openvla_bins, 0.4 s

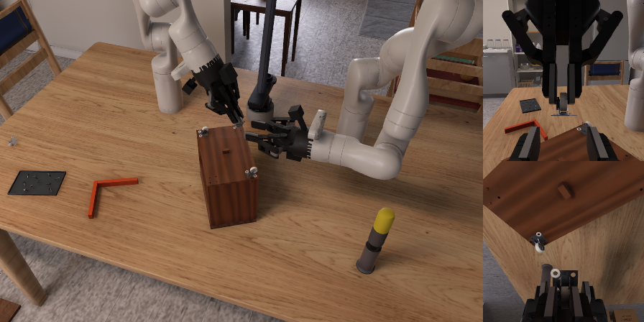R -17 -118 1008, 47 75 47, 39 -65 65, 11. L 38 -74 1021, -92 -23 32, 39 -65 65, 40. Camera 967, 1 -70 -71

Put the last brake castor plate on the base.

108 143 116 127 79 129 19 180 146 116 128 128 128 120
